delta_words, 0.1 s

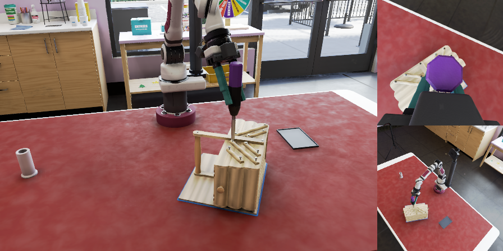R 111 291 734, 25 87 -42, -86 0 -52, 31. Camera 570, -1 45 90, 100 2 0

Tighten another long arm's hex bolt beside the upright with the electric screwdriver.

R down 1 close 31
